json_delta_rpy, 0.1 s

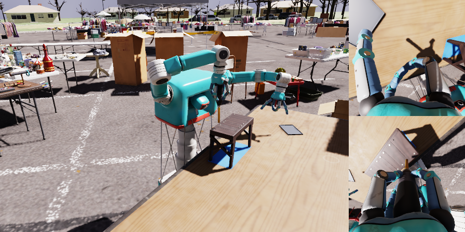R 409 -203 353, -1 6 -100, -99 -17 0, 28, tips 0 -20 122, 21 0 123, 0 21 122, -20 0 122. L 475 315 149, -1 -29 -96, 72 -67 20, 0, tips 0 5 111, 84 0 117, 0 -6 111, -84 0 117. Base. Camera 1069 -1144 722, -67 64 -38, 70 71 -2

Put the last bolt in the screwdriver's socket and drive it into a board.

{"right": {"position": {"x": 1.6, "y": 20.8, "z": 5.5}, "rotation": {"roll": 3.3, "pitch": -0.2, "yaw": 0.0}, "grip": 0.10}, "left": {"position": {"x": -5.4, "y": -14.6, "z": 10.7}, "rotation": {"roll": -4.2, "pitch": 2.2, "yaw": 4.4}, "ring": {"ring_x": -0.2, "ring_y": 0.0, "ring_z": 0.9}}}
